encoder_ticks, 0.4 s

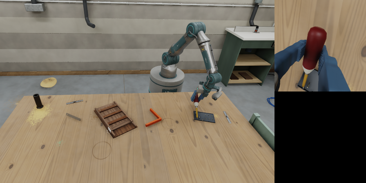R joints -19 32 107 -6 58 32, 468 130 809, -24 -18 -96, 13 97 -21, 32. Torso joints 55. Base. Camera 1542 -480 1654, -82 10 -56, 10 99 3
1828,2410,3265,1978,2706,2417,32,55,0,0,2048

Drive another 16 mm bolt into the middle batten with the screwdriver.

1824,2395,3274,1979,2712,2420,22,55,0,0,2048
